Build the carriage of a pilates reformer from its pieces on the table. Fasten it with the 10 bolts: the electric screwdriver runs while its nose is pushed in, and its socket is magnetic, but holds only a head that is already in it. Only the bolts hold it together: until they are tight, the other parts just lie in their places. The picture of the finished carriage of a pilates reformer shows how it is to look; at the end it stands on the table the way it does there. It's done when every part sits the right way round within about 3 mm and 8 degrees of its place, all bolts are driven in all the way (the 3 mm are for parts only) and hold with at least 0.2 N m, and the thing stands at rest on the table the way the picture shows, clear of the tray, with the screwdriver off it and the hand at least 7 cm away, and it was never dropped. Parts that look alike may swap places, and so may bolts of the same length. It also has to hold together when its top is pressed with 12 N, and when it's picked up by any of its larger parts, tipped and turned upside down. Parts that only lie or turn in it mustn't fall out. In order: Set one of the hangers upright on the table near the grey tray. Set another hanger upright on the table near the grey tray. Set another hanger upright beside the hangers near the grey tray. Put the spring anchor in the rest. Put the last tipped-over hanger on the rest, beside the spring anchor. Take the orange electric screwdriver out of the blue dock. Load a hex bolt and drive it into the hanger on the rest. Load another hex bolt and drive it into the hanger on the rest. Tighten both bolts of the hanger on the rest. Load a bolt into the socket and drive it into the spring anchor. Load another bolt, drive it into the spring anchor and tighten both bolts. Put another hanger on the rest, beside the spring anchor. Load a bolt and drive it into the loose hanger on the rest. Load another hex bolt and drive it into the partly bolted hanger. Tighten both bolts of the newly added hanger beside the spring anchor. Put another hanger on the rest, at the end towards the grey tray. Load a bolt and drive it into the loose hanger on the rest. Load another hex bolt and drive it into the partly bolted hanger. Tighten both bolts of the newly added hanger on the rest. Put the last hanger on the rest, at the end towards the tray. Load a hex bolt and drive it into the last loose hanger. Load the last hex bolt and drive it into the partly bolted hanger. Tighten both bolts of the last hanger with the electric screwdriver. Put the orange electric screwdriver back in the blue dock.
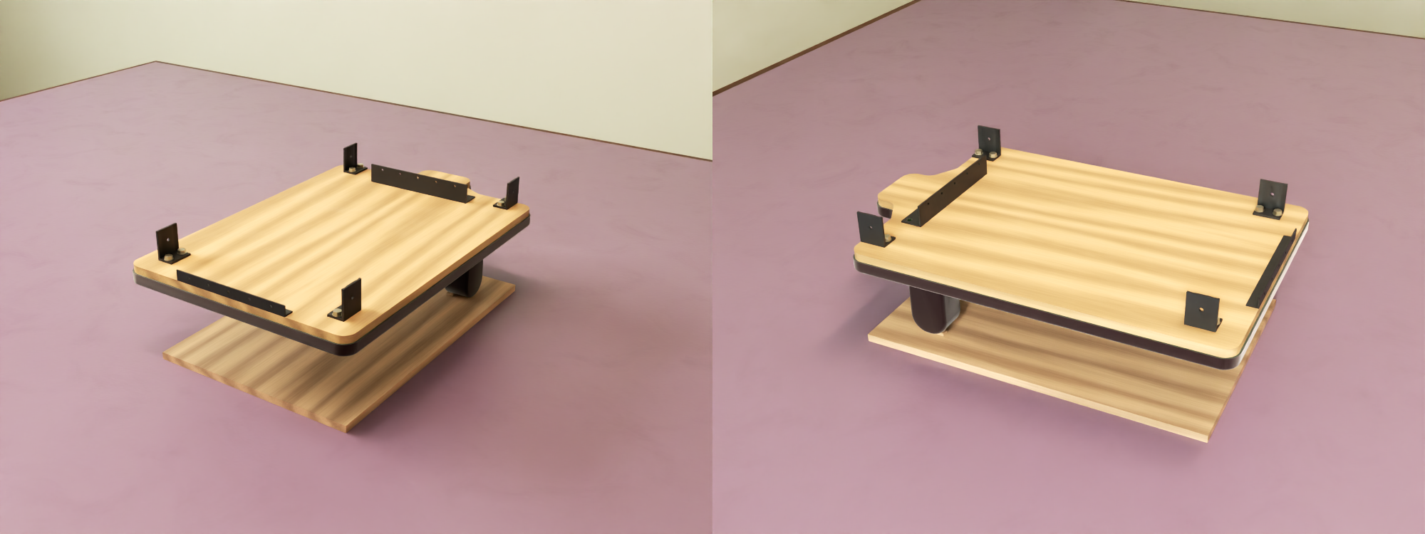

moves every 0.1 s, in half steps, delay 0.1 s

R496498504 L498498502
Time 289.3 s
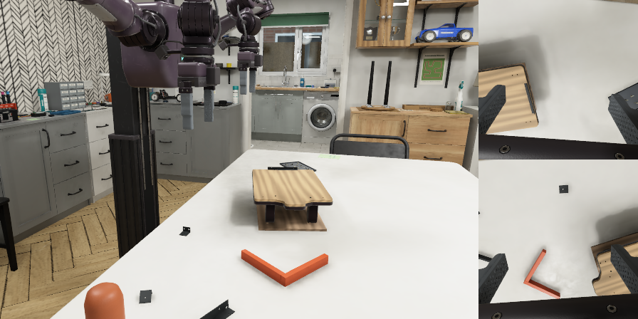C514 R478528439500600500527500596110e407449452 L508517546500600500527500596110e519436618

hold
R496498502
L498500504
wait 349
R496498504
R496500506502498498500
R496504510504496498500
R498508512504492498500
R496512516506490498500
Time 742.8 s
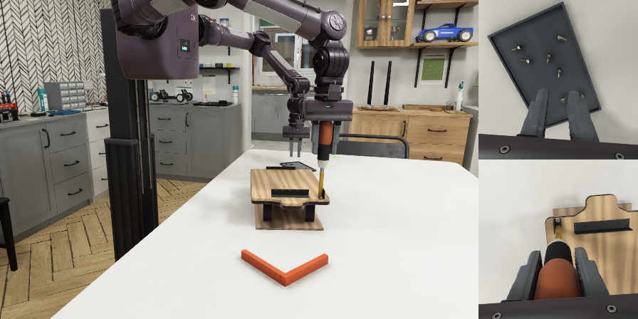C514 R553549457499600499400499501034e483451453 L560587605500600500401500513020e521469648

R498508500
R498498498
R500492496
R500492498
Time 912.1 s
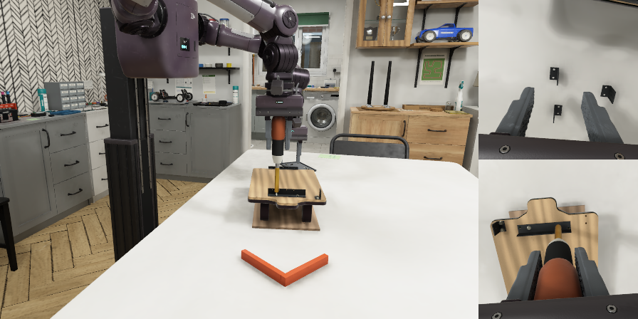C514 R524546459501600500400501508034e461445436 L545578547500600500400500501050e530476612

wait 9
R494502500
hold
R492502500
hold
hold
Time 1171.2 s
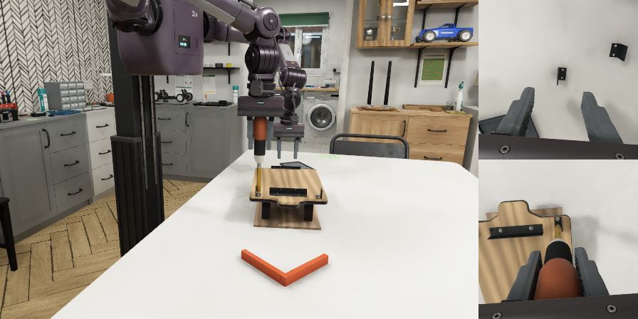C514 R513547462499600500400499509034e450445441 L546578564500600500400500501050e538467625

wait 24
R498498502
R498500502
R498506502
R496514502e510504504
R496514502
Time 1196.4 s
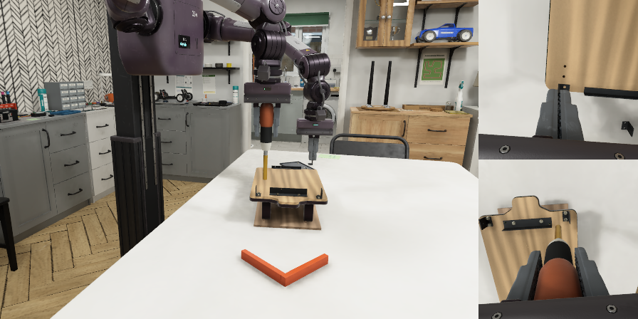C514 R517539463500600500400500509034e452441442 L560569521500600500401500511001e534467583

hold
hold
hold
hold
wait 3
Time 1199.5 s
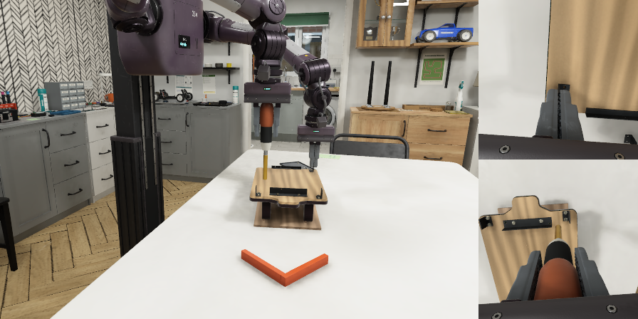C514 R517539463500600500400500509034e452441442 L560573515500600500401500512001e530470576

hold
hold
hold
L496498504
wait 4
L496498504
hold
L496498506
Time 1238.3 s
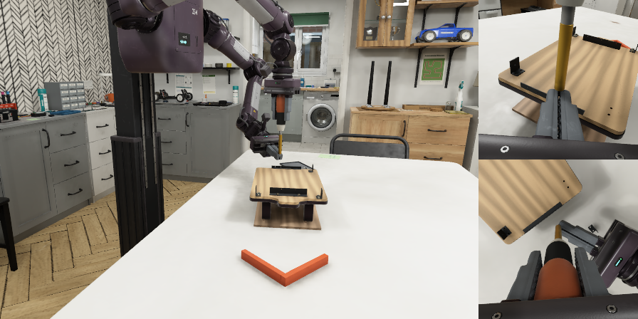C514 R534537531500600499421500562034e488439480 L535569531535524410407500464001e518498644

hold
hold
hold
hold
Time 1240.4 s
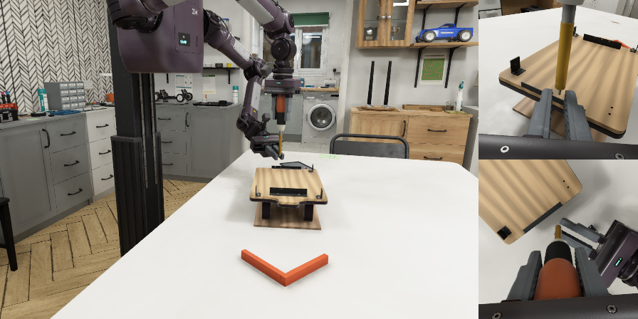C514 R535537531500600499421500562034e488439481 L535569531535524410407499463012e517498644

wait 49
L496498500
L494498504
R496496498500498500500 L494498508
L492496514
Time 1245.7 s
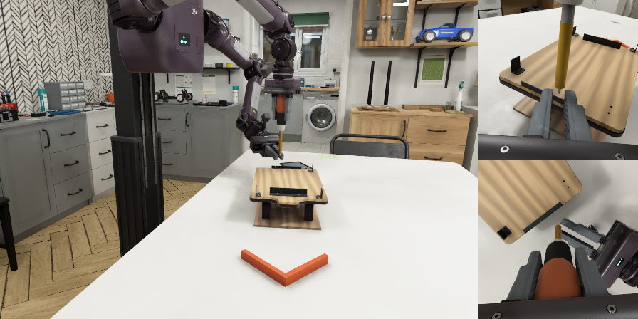C514 R535537531499600499421500561034e488439481 L534569532535524410407499463012e517498645

R500492498500496500500 L486494524
R504486496500492500500 L483494536
R510480492500486500500 L485492546502500502508
R518476488500480500500 L489492550504498506500
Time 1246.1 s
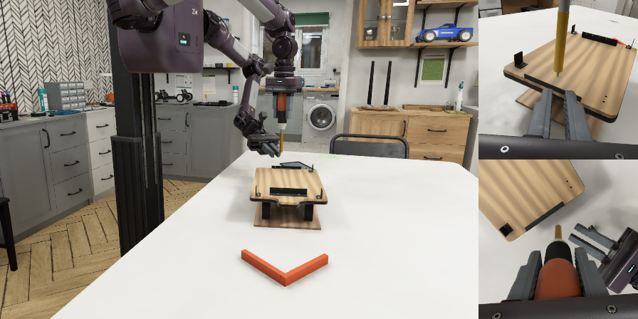C514 R536535530499600499417500556034e488438481 L532568540535525410407499463012e516494651

R528478482500474498500 L495496548508498510500
R536484475500472498500 L505500542512496516500
R540494473500472500500 L513504536516496522500
R540502473500472500500 L517506534520494524500
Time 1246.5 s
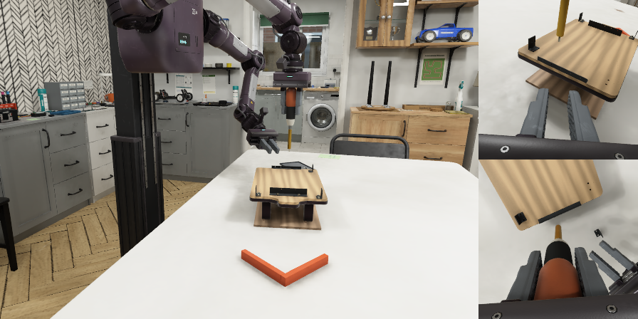C514 R544532525499600499408500538034e488436484 L533568549534537413409491460020e515486659

R538510475500472498500 L519506536520492524500
R532514475500472498500e510506526 L517506536520492524500
R526518482500474498500 L517508536522492524500
R520516488500480498500 L519508536522490524500
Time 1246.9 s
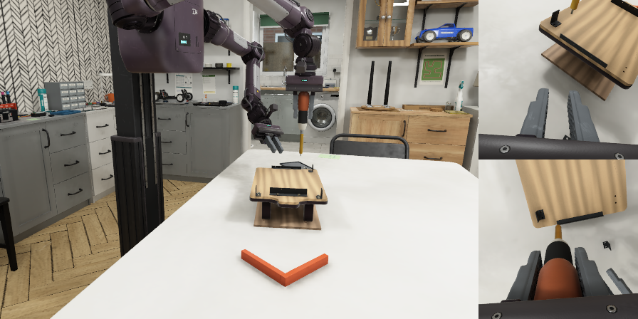C514 R551535521500600499402500520034e489436487 L537570556531553421413483454020e514479663

R510514492500488500500 L519508534520490524500
R502508494500494500500 L517510536522490522500
R498502498 L517510536522488522500e508476500
L517510536522488522500
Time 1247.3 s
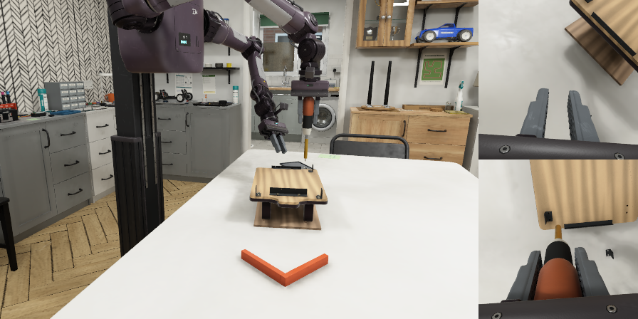C514 R554539520500600499401500512034e491439490 L541573565525572436422476442020e514472666

L519510536522488520500
L517510538522486520500
L517512540524486520500
L519512540524486518500
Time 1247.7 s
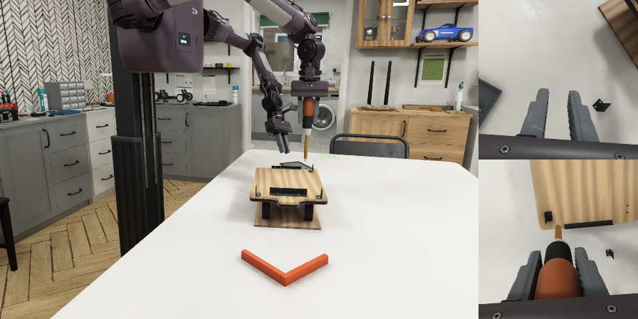C514 R554539520500600499401500512034e491438490 L545575573520584449431475432020e515469666

L519512538524484518500
L517512538524484518500
L517512534524484516500
L515514534526484516500
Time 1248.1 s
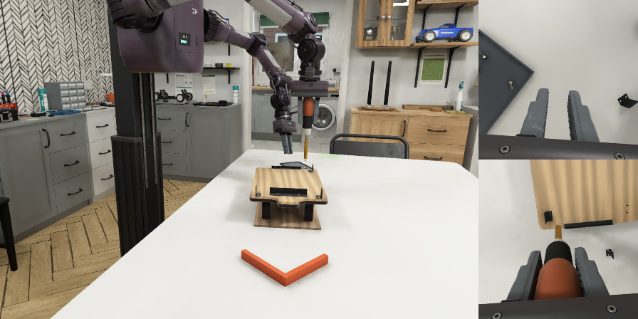C514 R554539520500600499401500512034e491438490 L550578582513594467443480420020e518469663

L515516534526484514500
L513520532526484514500
L510522528524484512500
L508522520522486510500
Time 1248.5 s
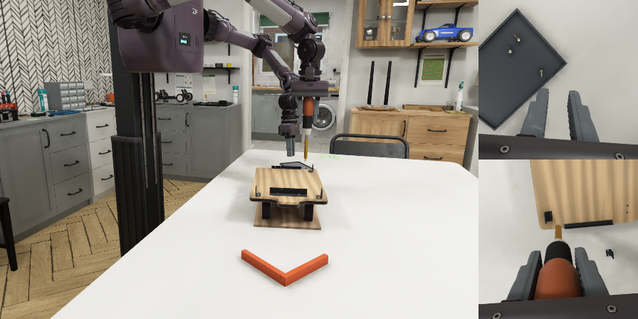C514 R554539520500600499401500512034e491438490 L554583590504599489457492410020e525471653

L502518516518488508500
L498514510512492506500
R496496498 L498508506508496502500e514502476
hold
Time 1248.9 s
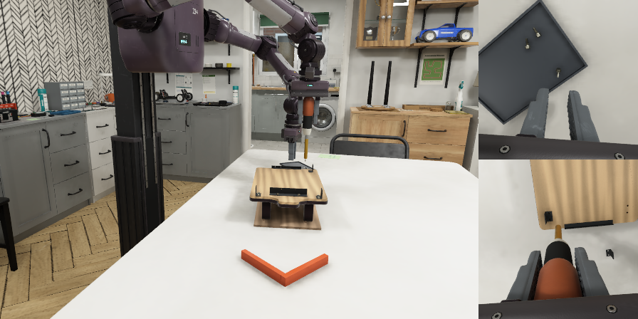C514 R554539520500600499401500512034e491438490 L554587592500600500463500407020e529473647

hold
L496498498500500500500
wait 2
R496498500500498500500 L498498500
hold
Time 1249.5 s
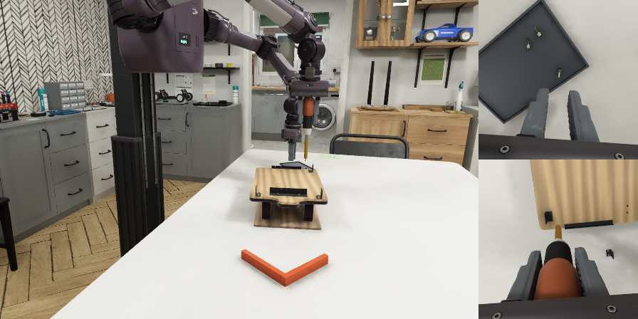C514 R554539519500600499401500512034e491438490 L555587592500600500463500407020e529473647

hold
R496496498
hold
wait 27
R500498498
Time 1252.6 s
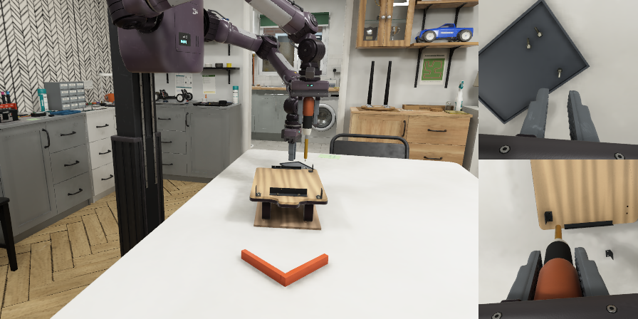C514 R554539520500600499401500511034e491438490 L555587592500600500463500407020e529473647

R504502494
R508508492
R512512490
R510514490
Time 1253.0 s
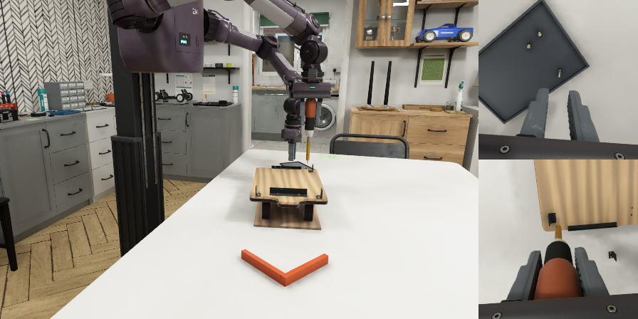C514 R556540518500600499401500511034e491440491 L555587592500600500463500407020e529473647

R504514494e506530508
R500512498
R498510498
R498506498
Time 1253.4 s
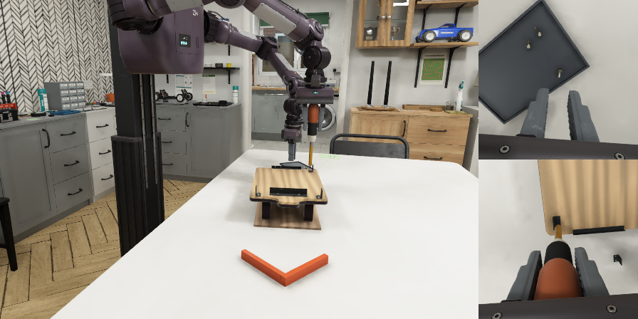C514 R558544517500600499401500511034e492445492 L555587592500600500463500407020e529473647

R496504500
hold
R496498498
hold
hold
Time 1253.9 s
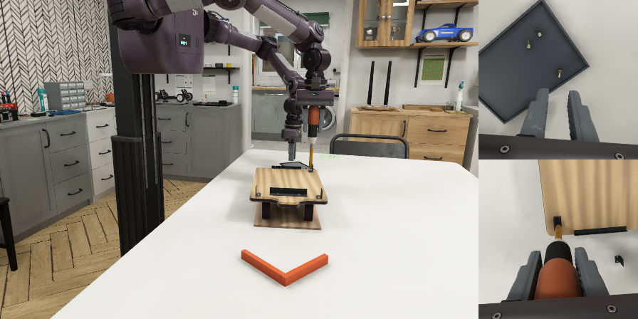C514 R558545518500600499401500511034e493446492 L555587592500600500463500407020e529473647

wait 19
R496498500
R496500500
R496504500
R496504498
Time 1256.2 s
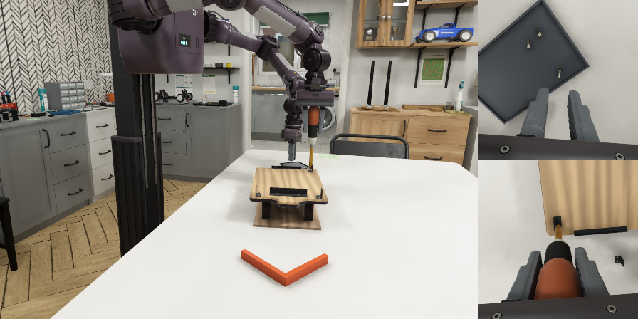C514 R558546518500600499401500511034e493446493 L555587592500600500463500407020e529473647

hold
hold
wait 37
R496498500
R496500500
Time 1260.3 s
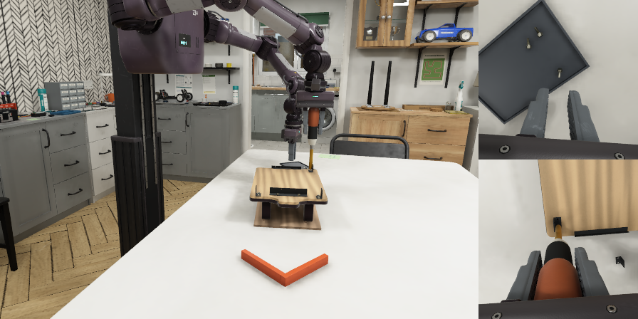C514 R558547518500600499401500511034e493446493 L555587592500600500463500407020e529473647

R496502500
hold
R496500498
hold
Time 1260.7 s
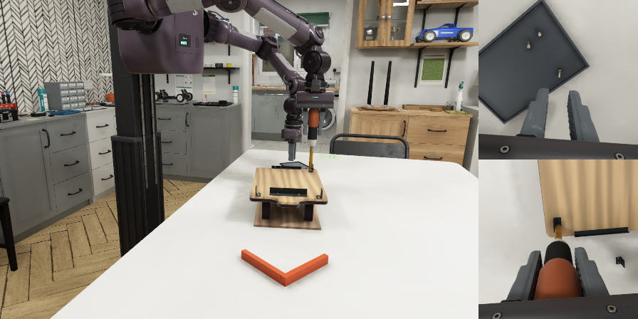C514 R558547518500600499401500511034e493447493 L555587592500600500463500407020e529473647

hold
hold
hold
hold
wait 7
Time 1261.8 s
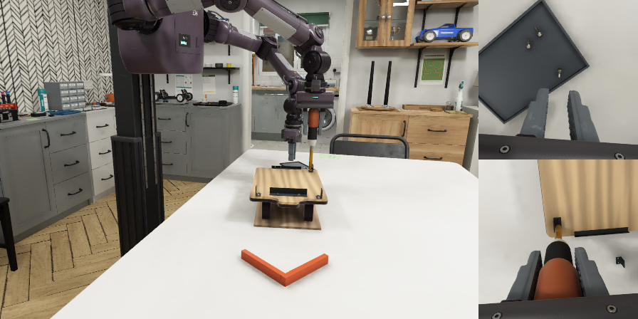C514 R558547518500600499401500511034e493447493 L555587592500600500463500407020e529473647

hold
hold
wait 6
R496502500
R496504500
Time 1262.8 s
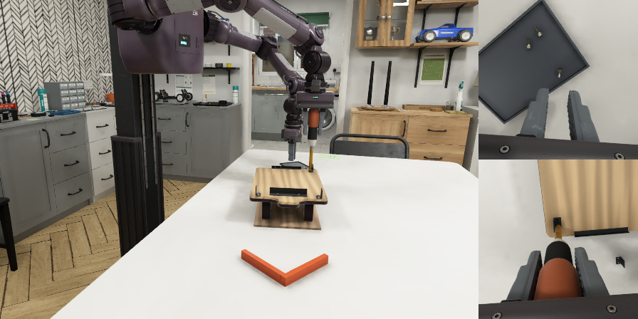C514 R558547518500600499401500511034e493447493 L555587592500600500463500407020e529473647

R496508500
R496510500
R496510498e504522504
R496510498
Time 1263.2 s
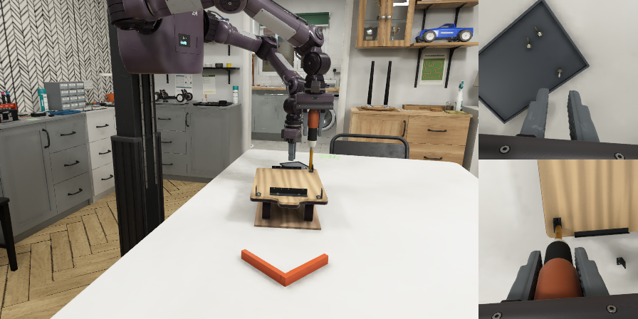C514 R558548518500600499401500511034e493448493 L555587592500600500463500407020e529473647

hold
R496510498
hold
R496510500
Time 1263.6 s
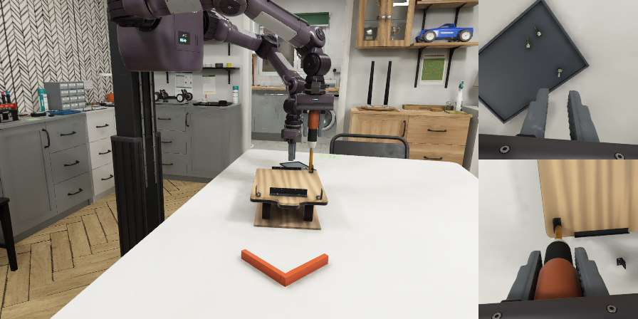C514 R558549518500600499401500511034e493450493 L554587592500600500463500407020e529472646

hold
hold
R496508500
R496508500
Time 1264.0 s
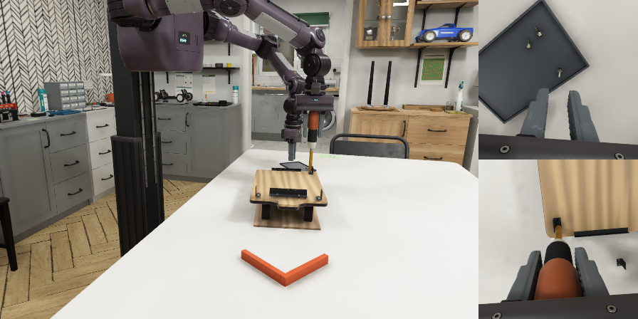C514 R558549518499600499401500511034e493450493 L555587592500600500463500407020e529472646

R496508500
hold
R496508500
hold
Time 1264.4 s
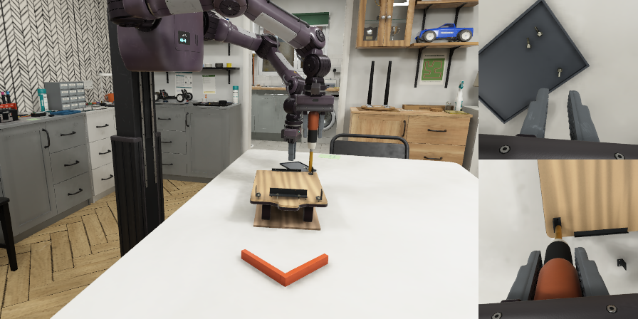C514 R558550518500600499401500511034e493450493 L555587592500600500463500407020e529472646

hold
R496506500
hold
R496506500
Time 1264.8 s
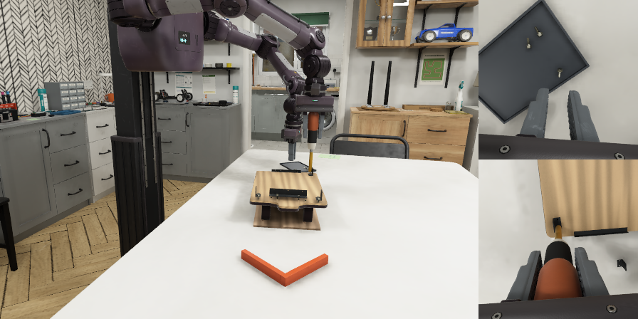C514 R558550518499600499401500511034e493450493 L555587592500600500463500407020e529472646

hold
hold
R496508502
hold
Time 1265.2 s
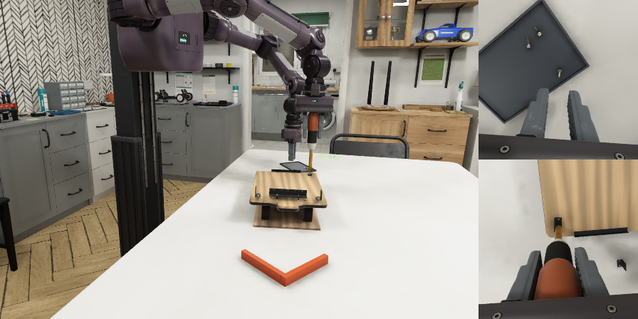C514 R558550518499600499401500511034e493450493 L555587592500600500463500407020e529472646

hold
R496506500
hold
R496508498
